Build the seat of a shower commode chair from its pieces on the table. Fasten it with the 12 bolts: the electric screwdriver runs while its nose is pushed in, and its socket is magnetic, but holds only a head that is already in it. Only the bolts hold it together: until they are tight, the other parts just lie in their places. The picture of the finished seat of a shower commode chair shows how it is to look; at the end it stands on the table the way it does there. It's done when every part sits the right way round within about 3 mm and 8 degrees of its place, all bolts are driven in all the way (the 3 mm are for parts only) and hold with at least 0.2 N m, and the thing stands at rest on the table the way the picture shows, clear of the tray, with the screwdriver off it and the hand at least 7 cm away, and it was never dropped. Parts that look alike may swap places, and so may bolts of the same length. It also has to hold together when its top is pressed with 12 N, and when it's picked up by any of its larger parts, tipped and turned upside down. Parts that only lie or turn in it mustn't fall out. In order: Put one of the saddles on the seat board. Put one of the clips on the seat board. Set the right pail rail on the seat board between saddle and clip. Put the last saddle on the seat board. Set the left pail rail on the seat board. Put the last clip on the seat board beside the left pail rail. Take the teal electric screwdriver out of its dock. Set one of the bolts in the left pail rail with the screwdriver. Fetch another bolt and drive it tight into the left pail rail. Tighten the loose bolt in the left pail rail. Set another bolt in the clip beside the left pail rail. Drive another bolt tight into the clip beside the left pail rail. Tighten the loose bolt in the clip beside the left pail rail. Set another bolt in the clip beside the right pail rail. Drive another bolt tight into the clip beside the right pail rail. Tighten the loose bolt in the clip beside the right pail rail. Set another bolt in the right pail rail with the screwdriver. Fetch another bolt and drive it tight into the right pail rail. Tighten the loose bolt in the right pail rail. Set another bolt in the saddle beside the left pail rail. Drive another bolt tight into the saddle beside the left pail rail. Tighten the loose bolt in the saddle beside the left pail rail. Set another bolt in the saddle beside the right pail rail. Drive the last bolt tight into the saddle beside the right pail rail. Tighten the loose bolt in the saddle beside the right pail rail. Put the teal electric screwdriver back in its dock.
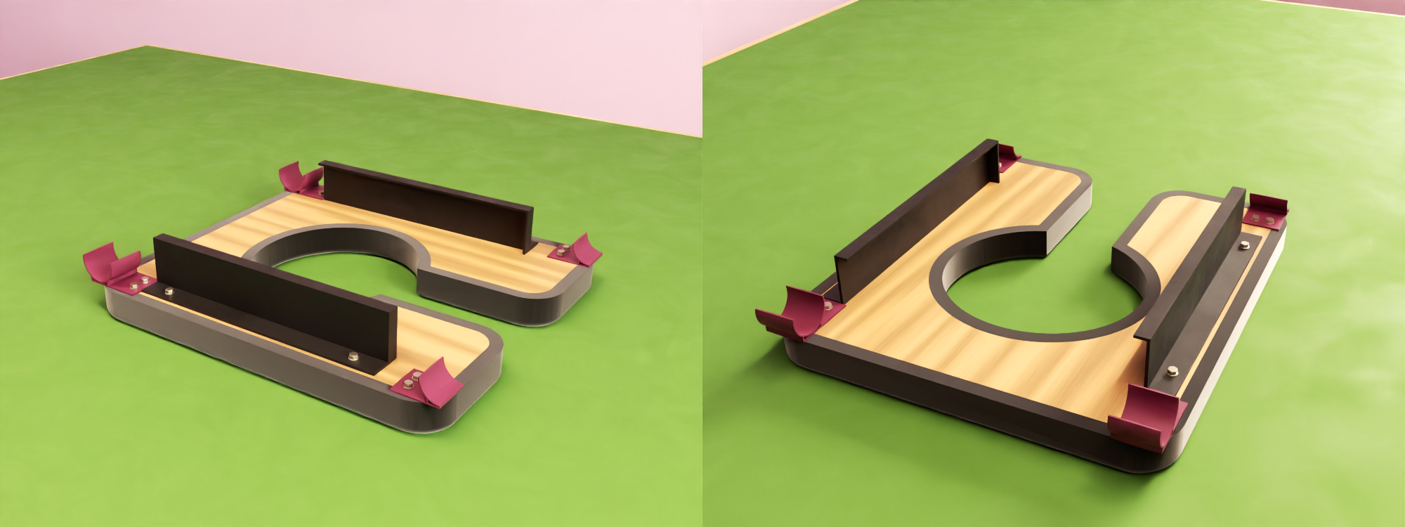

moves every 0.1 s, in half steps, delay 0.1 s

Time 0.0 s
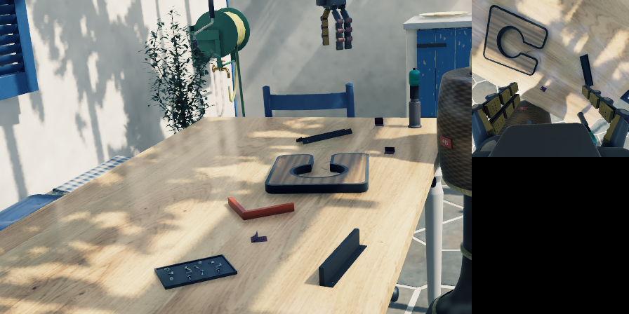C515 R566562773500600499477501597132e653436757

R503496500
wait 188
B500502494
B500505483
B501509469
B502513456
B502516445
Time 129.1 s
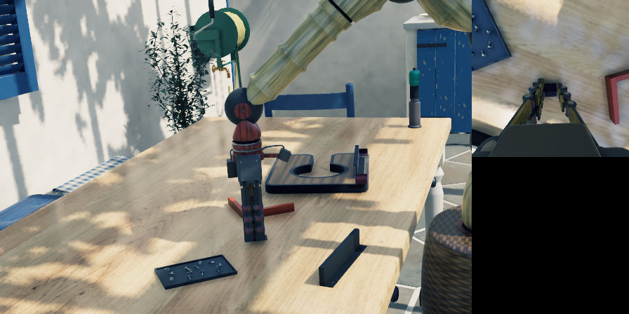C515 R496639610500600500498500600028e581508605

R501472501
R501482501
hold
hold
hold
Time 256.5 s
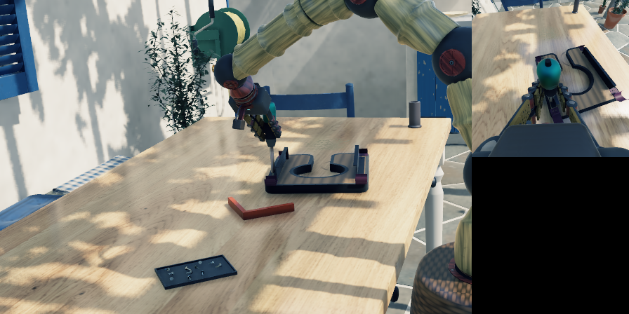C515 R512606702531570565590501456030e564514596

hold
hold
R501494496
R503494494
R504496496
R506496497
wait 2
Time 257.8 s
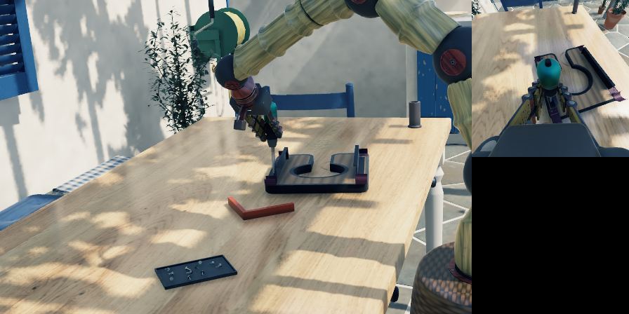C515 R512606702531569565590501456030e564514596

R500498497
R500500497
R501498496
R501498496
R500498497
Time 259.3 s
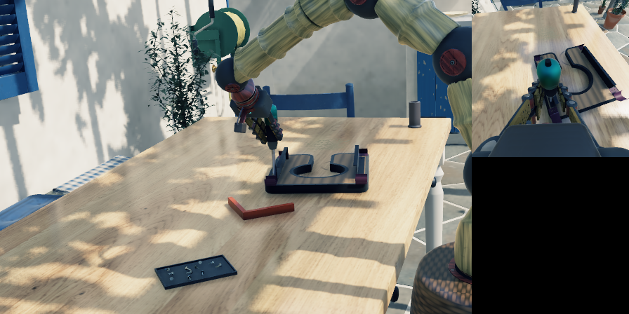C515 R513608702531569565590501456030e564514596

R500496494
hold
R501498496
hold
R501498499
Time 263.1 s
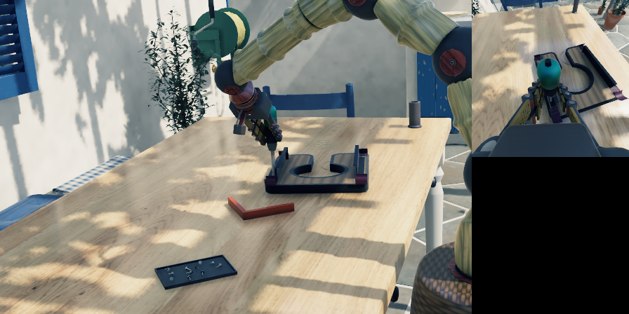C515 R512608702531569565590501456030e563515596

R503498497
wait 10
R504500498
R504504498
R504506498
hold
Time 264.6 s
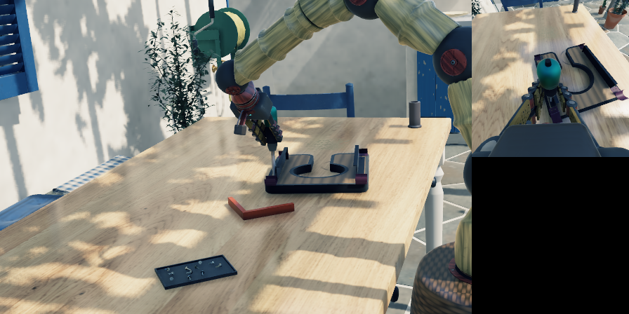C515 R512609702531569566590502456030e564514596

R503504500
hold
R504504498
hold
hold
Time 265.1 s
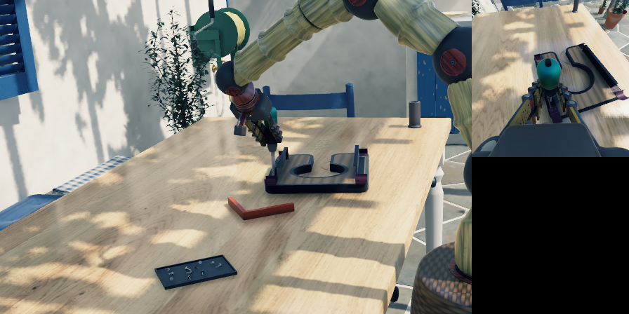C515 R512609702531569566590501456030e563515596

hold
hold
hold
R503498500
R503496500
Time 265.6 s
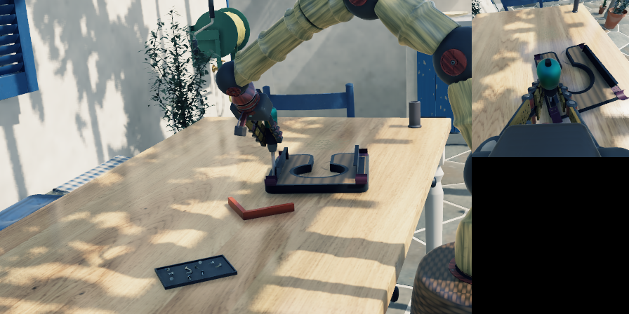C515 R512609702531569566590502456030e564515596

R503496500
hold
hold
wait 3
R503498500497500500500
R503496508492500500500
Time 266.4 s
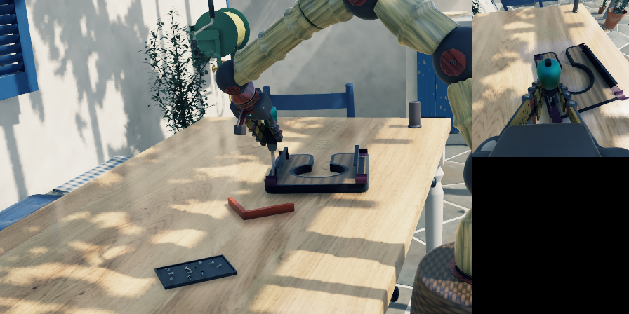C515 R512609702531569565590501456030e564514596

R505498515483502501500
R506500522475502504500
R508502527470500505500
R509502528469498507500
R508504527470500505500
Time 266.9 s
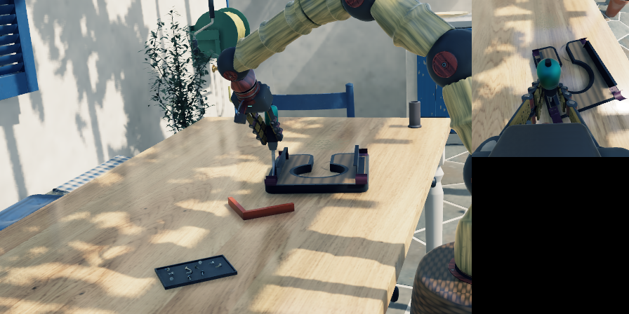C515 R513609707529580552590496456030e564516603

R508504527473500505500
R505504524477500504500
R503498517486498503500
R503492508494498503500
R501488501501500501500
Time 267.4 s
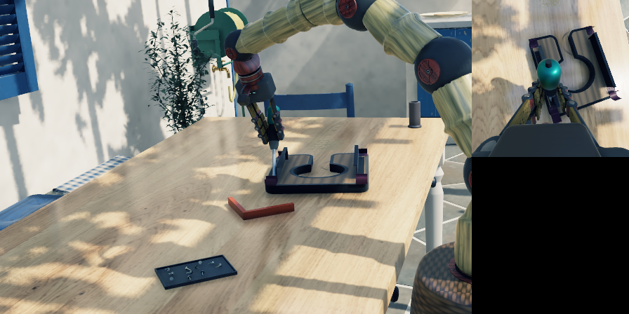C515 R514610714525592530590489458030e563522614

R501484499
hold
hold
hold
R501494499500500500500
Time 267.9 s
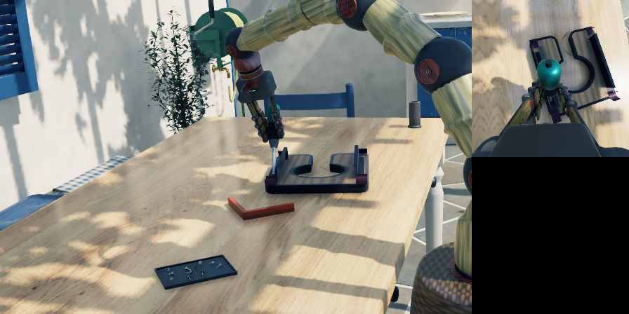C515 R514609714525592530590489458030e563521614

hold
hold
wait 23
R501486499
R501476499
R500462497497496500500
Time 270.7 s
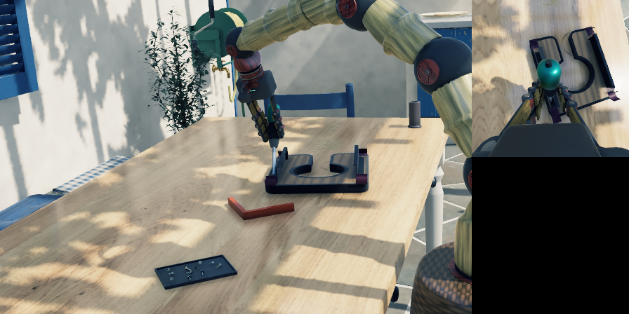C515 R514609714525592530590489458030e563521615

R496452496494490500500
R487450493490480502500
R480456489485470502500
R470468480479458502500
R461482466475450504500
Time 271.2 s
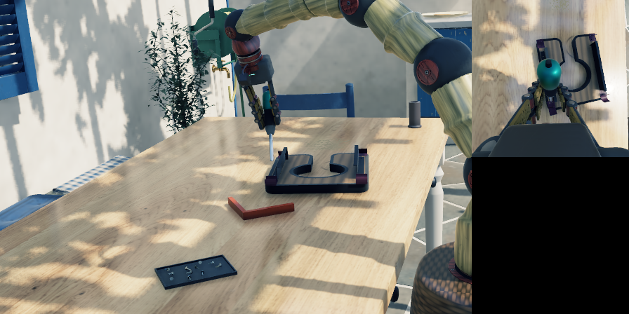C515 R512598714520594526595488472030e564520615

R453490451473444505500
R448496438475440507500
R446498425475440509500
R445500418478442512500
R445502413479444513500
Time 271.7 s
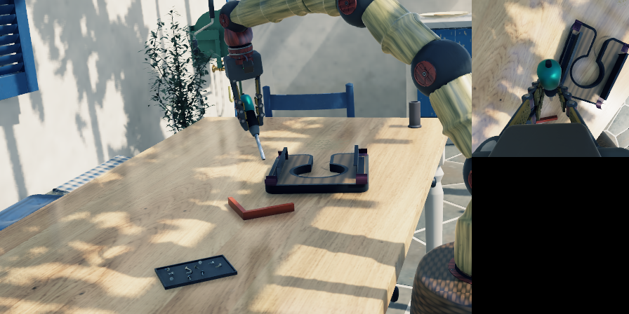C515 R497597698505600508595493530030e563519612

R446504411481446515500
R449502406482448516500
R453498404485448516500
R457496402486450517500
R460496402486452517500
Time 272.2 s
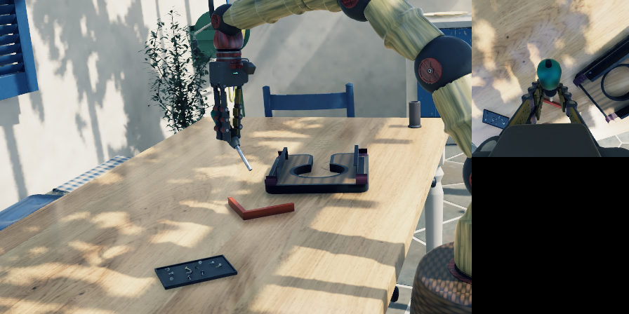C515 R484599678492599493573510568030e563515607

R464496401488454519500
R464496398489454520500
R468494399491456522500
R471494399492456523500
R477494399492458526500
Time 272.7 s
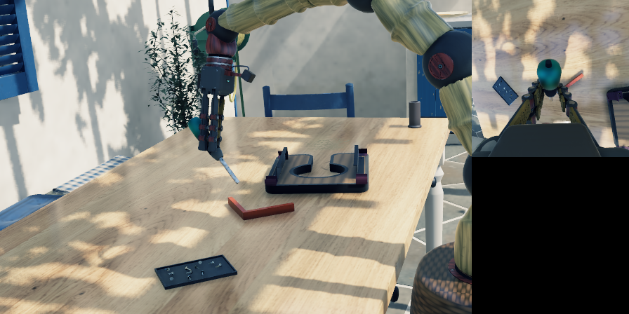C515 R474599652481596478535527590030e565511598

R478494397492458526500
R482496399495458526500
R484498397497460527500
R488500396498460528500
R489500394498460531500
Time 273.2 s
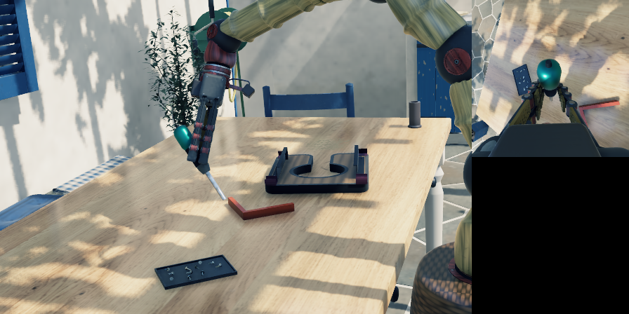C515 R468599625471589465492534594030e569506589

R494502396500460533500
R496504395501460534500
R502510395504460537500
R506518399504460539500
R511526415506462538500
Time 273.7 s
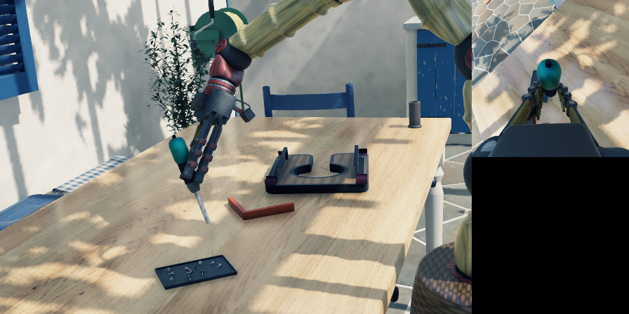C515 R465601595459578453446520582030e576503577

R515532434505468535500
R515534457505476527500
R513530477503486517500
R508520491502492507500
R506510497500498503500
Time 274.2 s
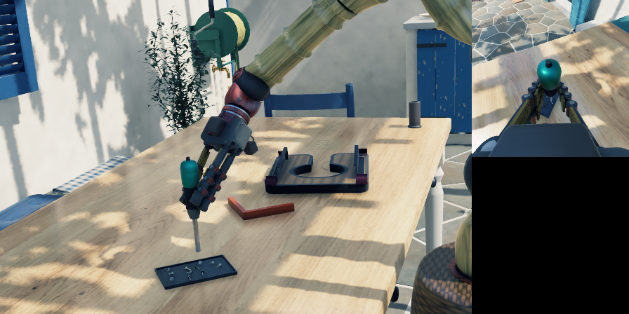C515 R468609582452570447427501568030e578504575

hold
R506498500
hold
hold
hold
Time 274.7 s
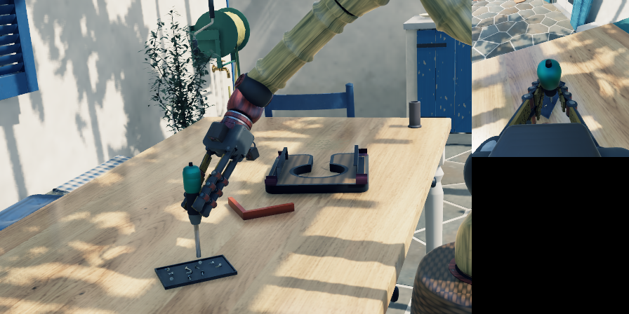C515 R468611582452569447426500567030e578505575

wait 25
R501498501
R503502503500498500500
R504508501503498500500
R504508501
R503506500
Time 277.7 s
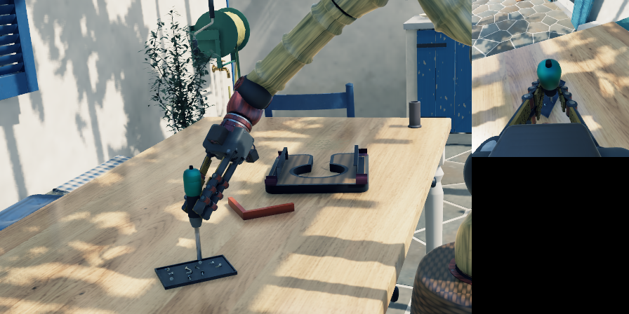C515 R468613582453570447425500567030e577505576

R503504503
R503502500500494500500
R505498494500484500500
R507498487501474499500
R505498483500468500500
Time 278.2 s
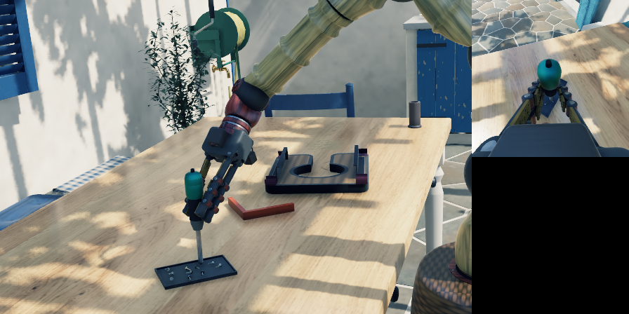C515 R469614581457570444421500561030e575506577

R506498481500466500500
R508498483499468499500
R507496487499476499500
R504490493499488501500
R500484492504492498500
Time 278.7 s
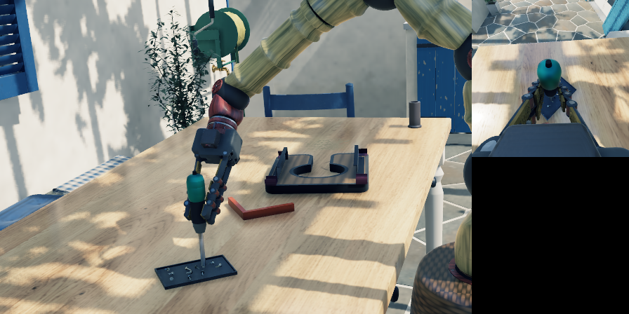C515 R470614577473571435408500538030e568509580

R495480482514486491500
R488484469526478486500
R484494455538472483500
R488500448545466484500
R497504445549464488500
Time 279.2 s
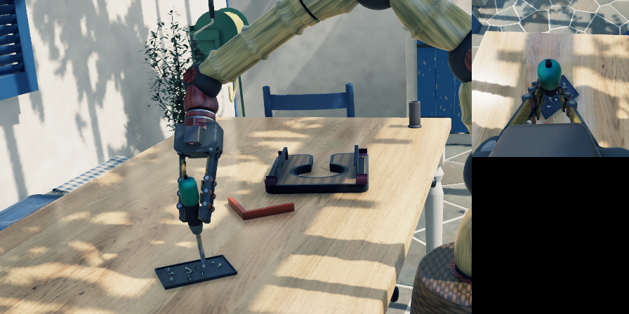C515 R467613569493586449402504521030e564508575

R509510446552464494500
R519514447552464500500
R528518449550462505500
R534524455549460512500
R538528465544462514500
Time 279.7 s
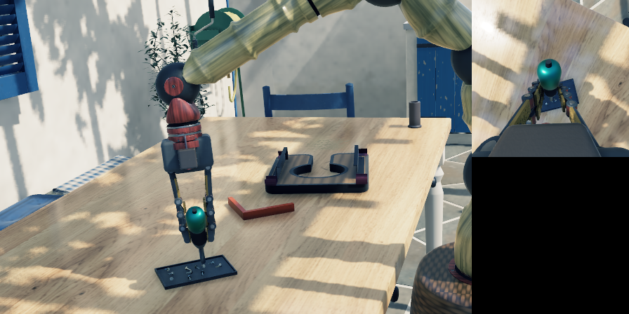C515 R471618555504600494401504489030e563506558

R537522475536468514500
R529516486523476511500
R515506495510488507500
R506498500
hold
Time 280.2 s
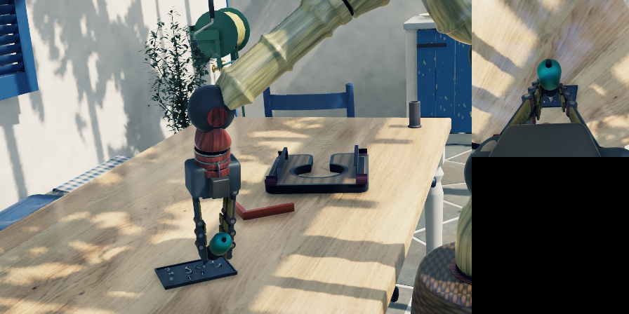C515 R477624551493598518405499468030e573504550

hold
hold
hold
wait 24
R507496507497498503500
R512498511497496506500
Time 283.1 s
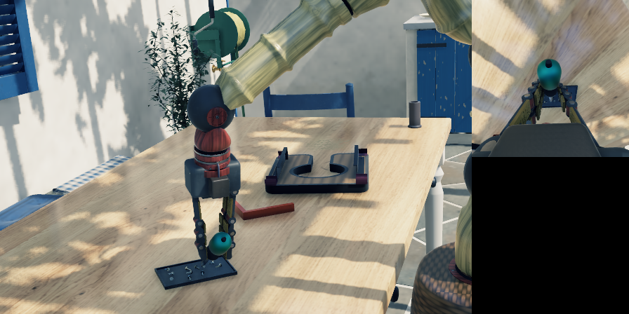C515 R477624550493598517405499468030e573503550

R515498514496494510500
R515500514495494512500
R512500511493500513500
R507502507493506513500
R504502504495506512500
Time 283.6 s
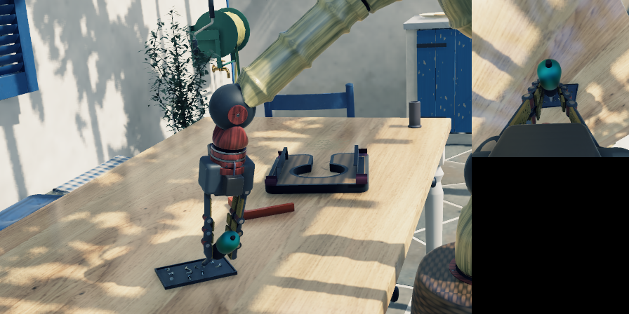C515 R480625553483598513407488466030e580502553

R502500504496506510500
R502498504
R500496506
R500496506
R500496506
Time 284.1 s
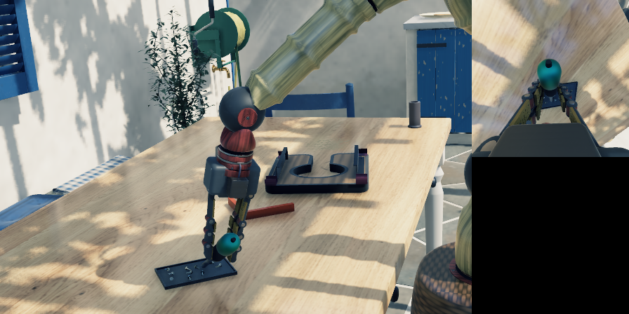C515 R480626554478597511406483470030e583501553

R502496504
R502496504
R500498506501498499500
R499498504503496494500
R497498503507490484500
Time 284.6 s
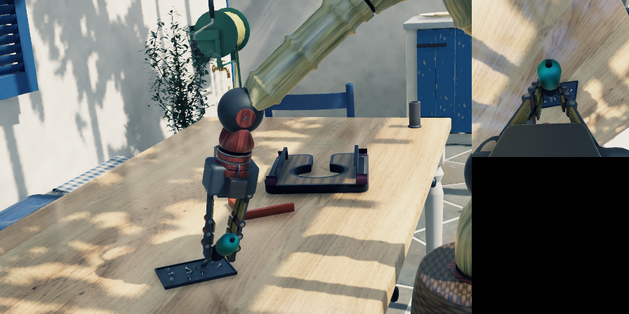C515 R479626556479597512407484469030e582502554

R497498503510484474500
R496498504513480468500
R497498506514478467500
R497498506513476466500
R497498506510478469500
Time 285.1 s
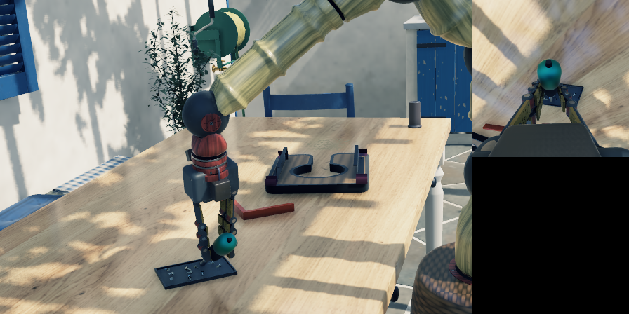C515 R478627557501598522412511453030e569505551

R499498507508484477500
R502498507502492489500
R503496508495504506500
R503498508487516523500
R503498508484522532500
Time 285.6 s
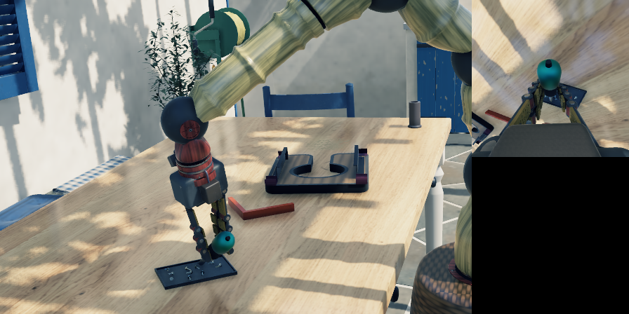C515 R477626558508596525417521448030e562508550

R503498506484524532500
R502498507485522527500
R502496507488518524500
R502496507492512514500
R502496507
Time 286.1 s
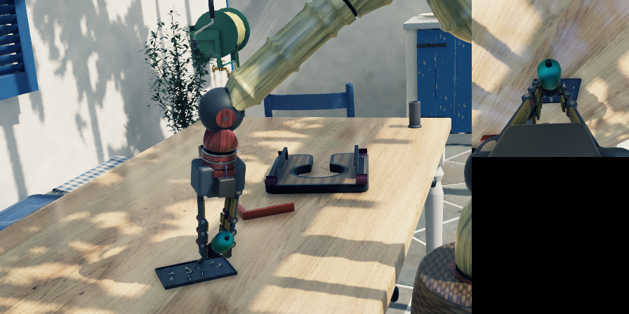C515 R477627560485598515407491465030e576503554

R500494506
R499494504
R500492506
R499490507
hold
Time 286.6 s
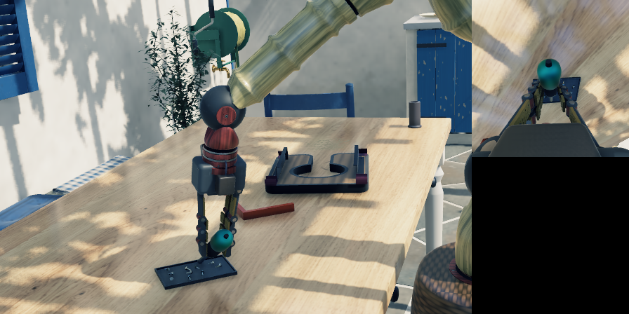C515 R477626560486598513407491466030e576503554

hold
R500490503
R501488501
R501482496
R501476490
R497476486
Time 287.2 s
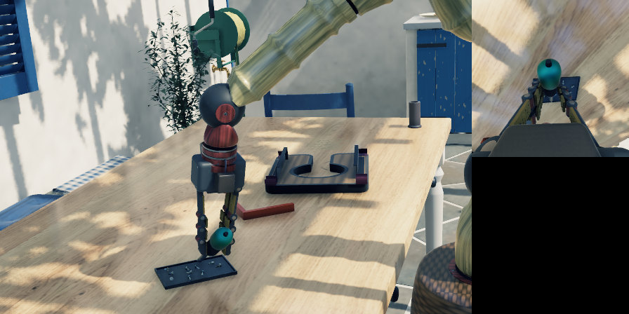C515 R477625560486598513406491466030e577502554

R492480488
R494488495
hold
hold
R503494500
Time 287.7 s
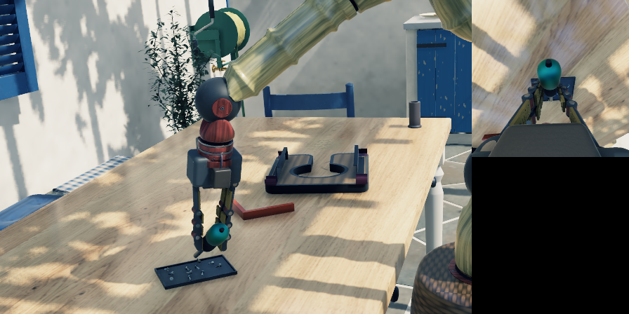C515 R475622558486598514407492466030e577502554

hold
hold
hold
hold
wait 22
R499490501496502499500
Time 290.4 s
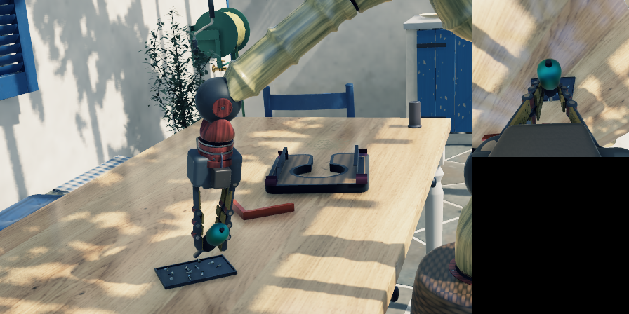C515 R475622558486598514407492465030e577502553

R492482500493506496500
R477470501483514492500
R465460503474522487500
R455452504463528484500
R448450506454532485500
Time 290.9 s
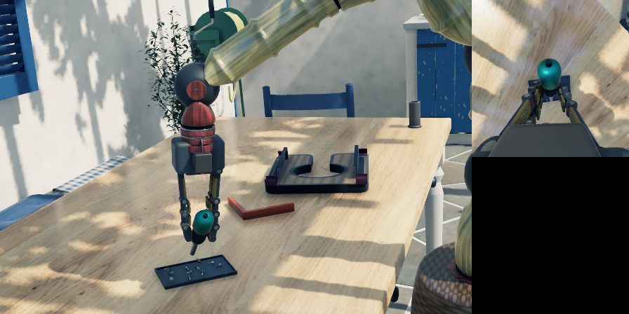C515 R468615558496600497402495482030e568504557

R448454509449532488500
R454462512446530491500
R465474517443528496500
R472482521442528501500
R481494523446524505500
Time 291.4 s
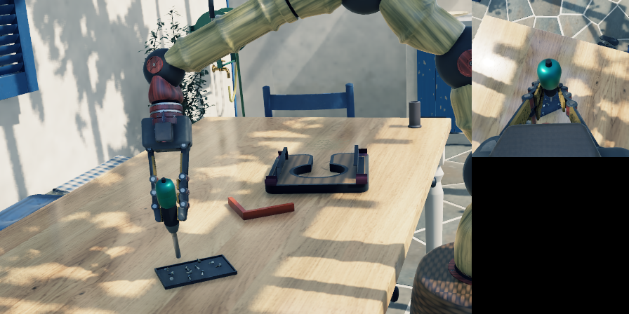C515 R457607561498589455400501507030e556509567

R489504523454520509500
R498514517466514507500
R502516513479508505500
R503514506489504503500
R503508503
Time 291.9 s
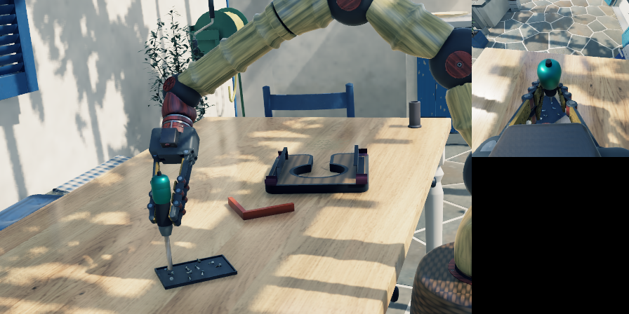C515 R454610565486571430402500520030e553515579

hold
R504498501
hold
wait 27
R501498501
R501504501
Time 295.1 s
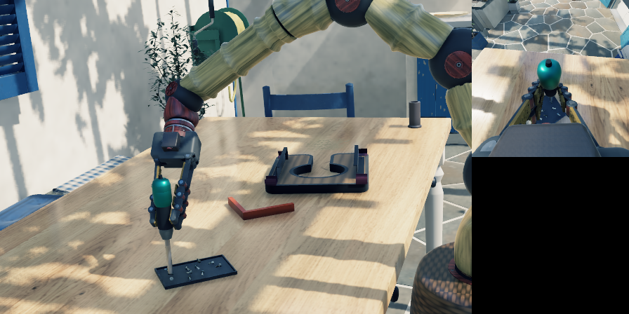C515 R454611565485570430402500520030e553516579

R503508500
R503508500501500501500
R504504501
R503502503
R504500507500494500500
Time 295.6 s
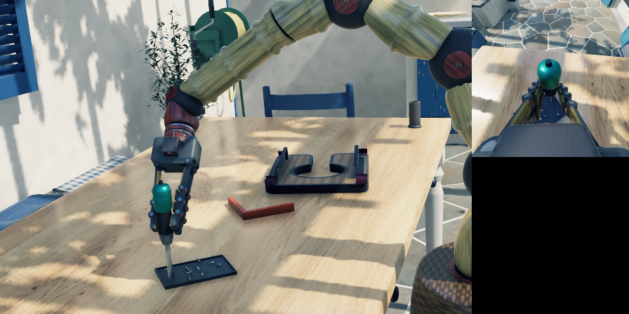C515 R454614565485570431402500520030e552516579

R508500512500488500500
R509500517500482500500
R508500518501478499500
R508498518501478499500
R511498518500478500500
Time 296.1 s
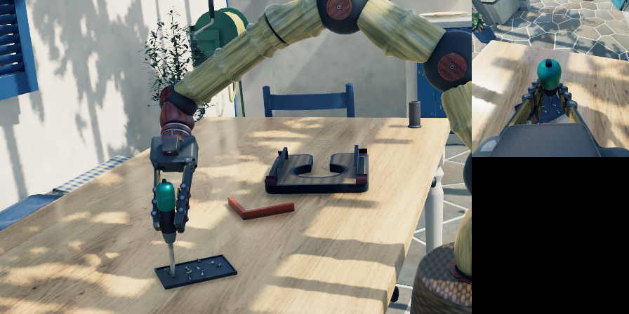C515 R455614568494570429400499508030e548520582

R513498518500478500500
R512498519500478500500
R508498515500482500500
R506496511500486500500
R504490504503492500500
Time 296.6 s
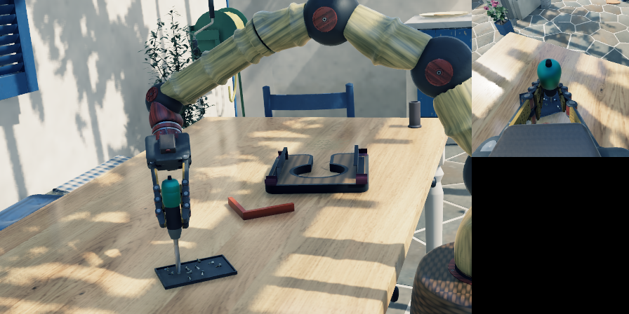C515 R457614572507570429401499489030e542524585

R503484497506498500500
R498482479521498495500
R496486458536494490500
R495494441552492491500
R499504434559492495500
